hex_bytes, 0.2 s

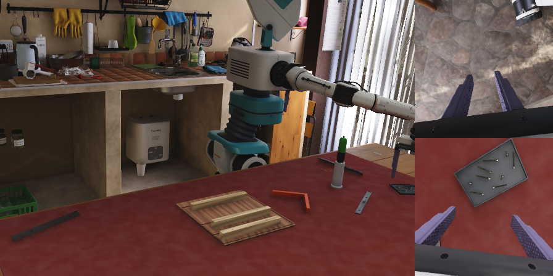R 833 628 1639, -1 100 0, 82 1 -57, 114. L 464 590 2565, 0 100 1, -97 0 -25, 43. Base. Camera 702, 2 29 96, 100 -5 0

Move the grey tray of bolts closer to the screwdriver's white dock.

89780E8137F07F89D01C9800800800800800800A92800800800
